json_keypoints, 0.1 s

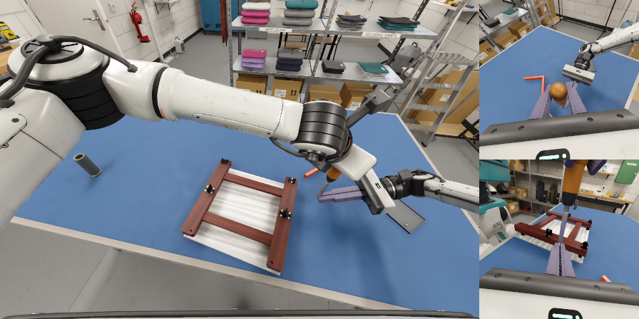R 417 -263 93, 1 95 -32, 100 -1 0, 2. L 427 -262 258, 38 -61 -70, -84 -54 2, 35. Base. Camera 148 -1 584, 66 0 -75, -1 -100 0
{"right": {"points": [415.8, -377.0, 131.0, 405.9, -263.2, 92.8, 427.7, -263.4, 92.9]}, "left": {"points": [381.7, -189.3, 341.5, 403.7, -277.1, 258.0, 449.9, -247.6, 257.2]}, "base": [0.0, 0.0, 0.000]}

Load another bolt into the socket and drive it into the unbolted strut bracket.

{"right": {"points": [415.7, -377.1, 131.0, 400.7, -263.1, 93.0, 432.5, -263.3, 93.1]}, "left": {"points": [381.5, -189.2, 341.8, 418.2, -267.7, 258.2, 435.1, -256.9, 257.9]}}
